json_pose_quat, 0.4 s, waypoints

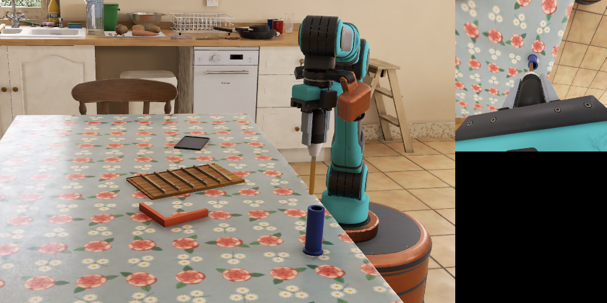R 815 443 1029, 0 1 -100, -99 14 0, 36. Base. Camera 1828 1266 1395, -64 -70 -30, -74 67 3
{"arm": {"position": [0.815, 0.443, 1.029], "rotation": [0.003, -0.657, 0.754, 0.005], "gripper": 0.036}, "base": [0.000, 0.000, 0.000]}

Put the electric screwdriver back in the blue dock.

{"arm": {"position": [0.816, 0.462, 0.951], "rotation": [-0.001, -0.658, 0.753, 0.001], "gripper": 0.026}}
